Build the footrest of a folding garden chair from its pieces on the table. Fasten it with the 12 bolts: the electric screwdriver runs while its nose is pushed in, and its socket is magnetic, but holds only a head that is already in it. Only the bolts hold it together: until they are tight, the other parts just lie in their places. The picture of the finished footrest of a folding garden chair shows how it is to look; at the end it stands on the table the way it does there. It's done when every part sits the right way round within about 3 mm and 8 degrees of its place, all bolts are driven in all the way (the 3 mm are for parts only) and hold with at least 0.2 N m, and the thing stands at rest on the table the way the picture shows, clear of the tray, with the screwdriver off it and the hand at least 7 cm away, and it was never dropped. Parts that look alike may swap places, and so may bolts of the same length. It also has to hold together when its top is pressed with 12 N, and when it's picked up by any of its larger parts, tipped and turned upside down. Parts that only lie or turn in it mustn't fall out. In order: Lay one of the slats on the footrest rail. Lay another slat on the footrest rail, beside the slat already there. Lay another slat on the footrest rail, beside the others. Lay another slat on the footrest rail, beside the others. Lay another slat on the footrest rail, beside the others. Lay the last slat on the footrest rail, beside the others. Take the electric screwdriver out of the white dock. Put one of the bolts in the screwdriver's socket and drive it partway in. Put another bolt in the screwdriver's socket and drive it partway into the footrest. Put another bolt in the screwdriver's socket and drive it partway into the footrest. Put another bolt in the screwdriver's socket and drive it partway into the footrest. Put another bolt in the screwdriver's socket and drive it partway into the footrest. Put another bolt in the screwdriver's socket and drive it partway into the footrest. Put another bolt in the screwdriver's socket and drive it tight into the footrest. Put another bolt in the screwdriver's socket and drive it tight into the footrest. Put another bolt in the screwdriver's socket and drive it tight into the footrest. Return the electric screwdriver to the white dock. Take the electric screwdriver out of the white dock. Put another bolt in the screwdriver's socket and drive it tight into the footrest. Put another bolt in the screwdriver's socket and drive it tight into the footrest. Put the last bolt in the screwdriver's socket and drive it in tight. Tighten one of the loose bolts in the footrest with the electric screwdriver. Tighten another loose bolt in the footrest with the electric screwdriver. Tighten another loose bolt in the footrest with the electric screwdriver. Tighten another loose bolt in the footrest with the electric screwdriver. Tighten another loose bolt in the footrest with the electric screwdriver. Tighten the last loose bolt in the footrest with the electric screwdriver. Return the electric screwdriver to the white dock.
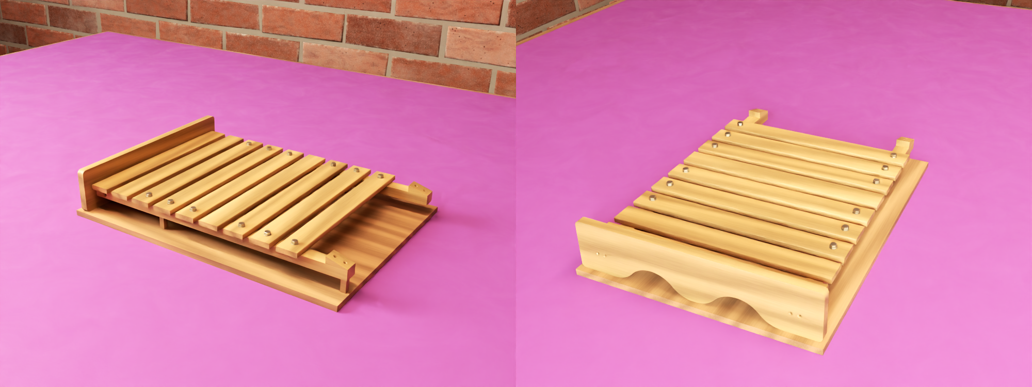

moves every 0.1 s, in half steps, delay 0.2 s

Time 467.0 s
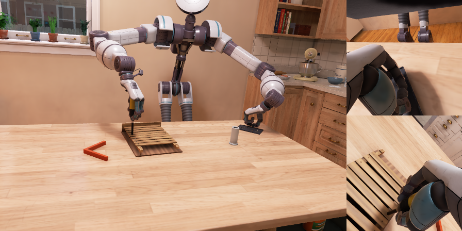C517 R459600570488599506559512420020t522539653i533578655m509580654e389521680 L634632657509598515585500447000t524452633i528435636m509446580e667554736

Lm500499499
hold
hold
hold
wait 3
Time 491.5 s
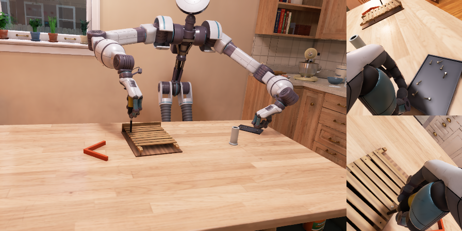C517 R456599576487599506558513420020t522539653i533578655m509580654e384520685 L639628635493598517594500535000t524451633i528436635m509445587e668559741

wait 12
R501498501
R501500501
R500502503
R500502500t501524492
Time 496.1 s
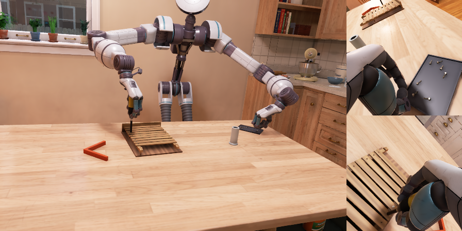C517 R457600576487599507558513420020t522539653i533578654m509580654e385521685 L640628636493598517594500535000t524451633i528436635m509445587e668559741

R497508503
R499508501
R500510500
hold
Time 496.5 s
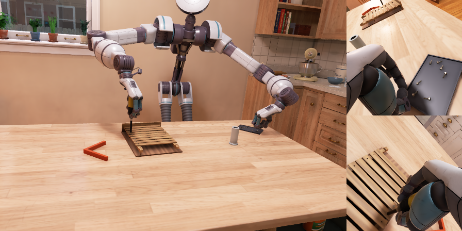C517 R456600577487599506558513420020t522539653i533578654m509580654e384521686 L640628636493598517594500535000t524451633i528436635m509445587e668559741

hold
hold
hold
hold
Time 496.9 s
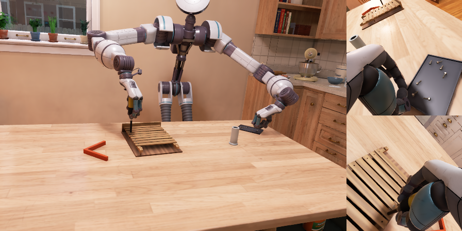C517 R456600577487599506558513420020t522539653i533578654m509580654e384521685 L640628636493598517594500535000t524451633i528436635m509445587e668559741

hold
hold
hold
hold
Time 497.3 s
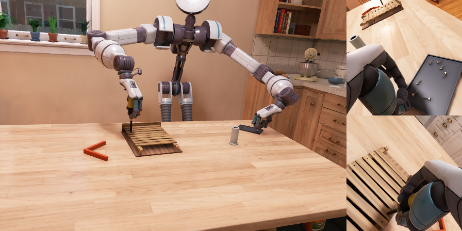C517 R456600577487599506558513420020t522539653i533578654m509580654e384521685 L640628636493598517594500535000t524451633i528436635m509445587e668559741

hold
hold
hold
hold
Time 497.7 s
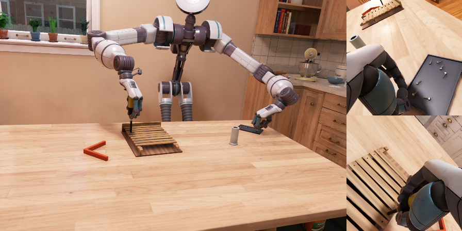C517 R456600577487599506558513420020t522539653i533578654m509580654e384521685 L640628636493598517594500535000t524451633i528436635m509445587e668559741

hold
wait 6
Ri499492498
hold
hold
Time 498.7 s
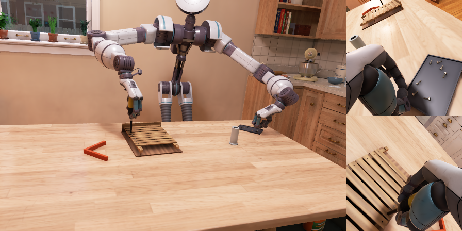C517 R456600577487599506558513420020t522539653i534578655m509580654e384521685 L640628636493598517594500535000t524451633i528436635m509445587e668559741

hold
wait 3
R500504500
R500502500
R500500500
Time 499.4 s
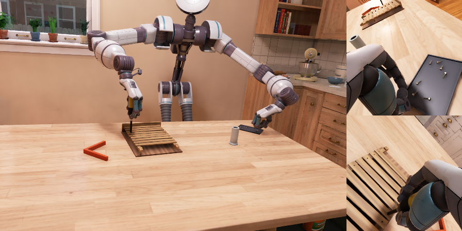C517 R456600577487599506558513420020t522539653i534578655m509580654e384521685 L640628636493598517594500535000t524451633i528436635m509445587e668559741

R500500500
hold
hold
hold
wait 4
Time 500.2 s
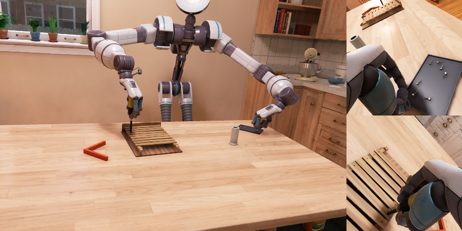C517 R456600577487599506558513420020t522539653i534578655m509580654e384521685 L640628635493598517594500535000t524451633i528436635m509445587e668559741

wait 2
R500504500
R500506500
R500508500
R500510500
R500510500
hold
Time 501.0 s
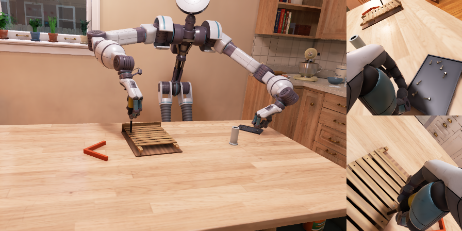C517 R456600577487599506558513420020t522539653i534578655m509580654e384521685 L640628636493598517594500535000t524451633i528436635m509445587e668559741

hold
hold
hold
hold
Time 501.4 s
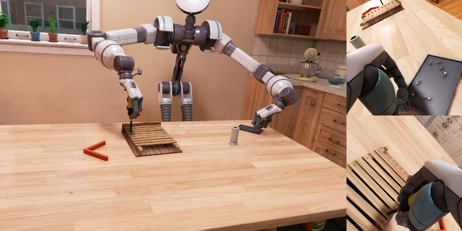C517 R456601577487599506558513420020t522539653i534578655m509580654e384521685 L640628636493598517594500535000t524451633i528436635m509445587e668559741

hold
hold
hold
hold
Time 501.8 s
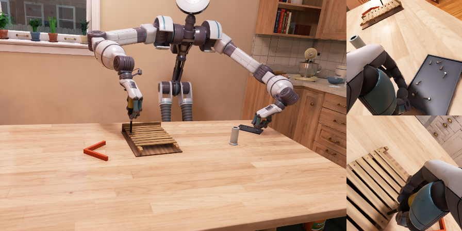C517 R456601577487599506558513420020t522539653i534578655m509580654e384521685 L640628636493598517594500535000t524451633i528436635m509445587e668559741

hold
hold
hold
hold
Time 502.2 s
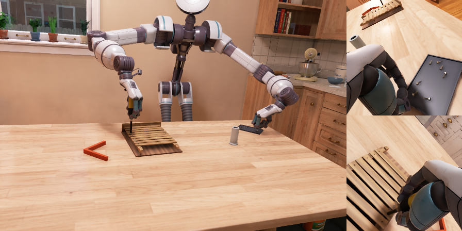C517 R456601577487599506558513420020t522539653i534578655m509580654e384521685 L640628636493598517594500535000t524451633i528436635m509445587e668559741

hold
hold
hold
R500504500i498491497
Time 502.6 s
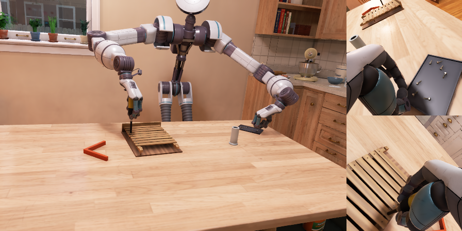C517 R456601577487599506558513420020t522539653i534578655m509580654e384521685 L640628636493598517594500535000t524451633i528436635m509445587e668559741

R500500500
R500498500
R500498500
R500498500
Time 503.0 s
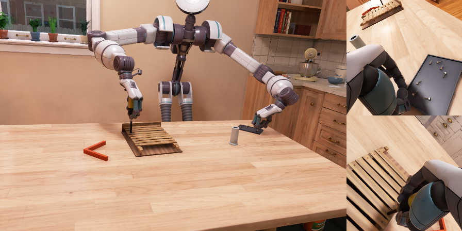C517 R456601577487599506558513420020t522539653i533578655m509580654e384521685 L640628636493598517594500535000t524451633i528436635m509445587e668559741

hold
hold
hold
hold
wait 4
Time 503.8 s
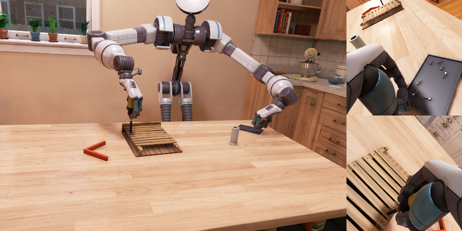C517 R456601577487599507558513420020t522539653i533578655m509580654e384521686 L640628635494598517594500535000t524451633i528436635m509445587e668559741

hold
hold
hold
hold
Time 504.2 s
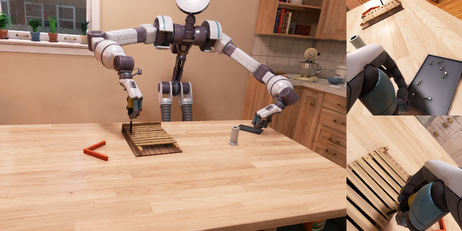C517 R456601577487599507558513420020t522539653i533578655m509580654e384521686 L640628635494598517594500535000t524451633i528436635m509445587e668559741

hold
hold
hold
hold
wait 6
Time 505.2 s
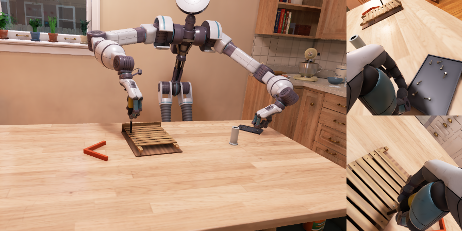C517 R456601577487599507558513420020t522539653i533578655m509580654e384521686 L640628635493598517594500535000t524451633i528436635m509445587e668559741

hold
hold
hold
hold
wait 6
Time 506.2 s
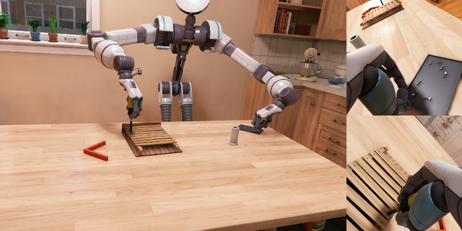C517 R456601577487599507558513420020t522539653i533578655m509580654e384521686 L640628635493598517594500535000t524451633i528436635m509445587e668559741

hold
hold
hold
hold
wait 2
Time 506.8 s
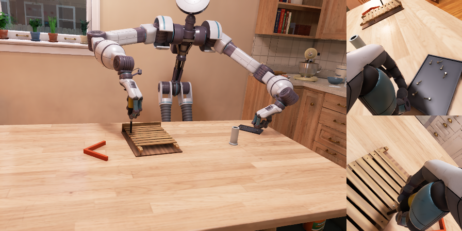C517 R456601577487599507558513420020t522539653i533578655m509580654e384521686 L640628635493598517594500535000t524451633i528436635m509445587e668559741

hold
hold
hold
hold
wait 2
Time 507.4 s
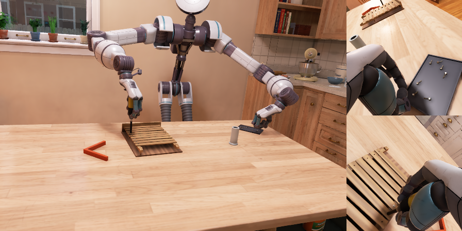C517 R456601577487599507558513420020t522539653i533578655m509580654e384521686 L640628635493598517594500535000t524451633i528436635m509445587e668559741

hold
hold
hold
hold
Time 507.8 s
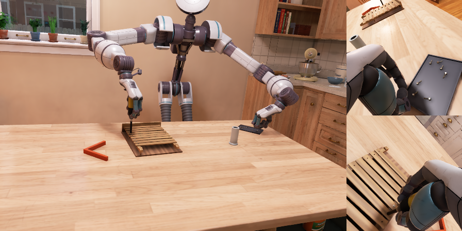C517 R456601577487599507558513420020t522539653i533578655m509580654e384521686 L640628635493598517594500535000t524451633i528436635m509445587e668559741

hold
hold
hold
Rm499487495
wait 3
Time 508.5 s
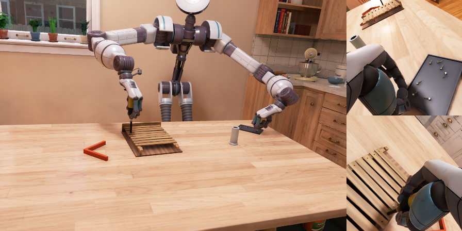C517 R456601577487599507558513420020t522539653i533578655m509580654e384521686 L640628635493598517594500535000t524451633i528436635m509445587e668559741

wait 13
L500504503i499500500m500500501
L498508510499498501500t500502500i499496500m500500503
L498512515498494504500t500505500i499492500m500500505
L496516520497492505500t500506500i499492500m500501504e511506530
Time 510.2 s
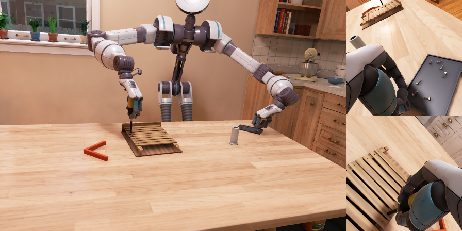C517 R456601577488599507558513420020t522539653i533578655m508580654e384521686 L639628636493598516593501536000t524451633i528435635m509445588e668559742

L496516520497492505500m500500502
L495516518497494505500m500500501
L495510512498496504500
hold
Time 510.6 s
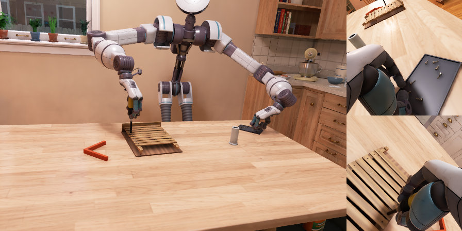C517 R456601577488599507558513420020t522539653i533578655m508580654e384521686 L638631640489598514591504540000t524457633i527427635m509446592e670561748

L500500500
hold
hold
hold
